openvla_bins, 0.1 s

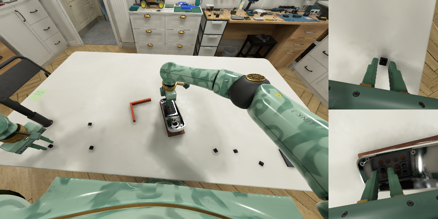R 25 -43 639, 0 57 82, 22 80 -55, 20. L -557 166 518, 1 57 82, -33 78 -53, 23. Base. Camera 1311, 0 -57 -82

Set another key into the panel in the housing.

128 128 128 128 128 128 46 129 129 130 128 128 128 53 128 128 128
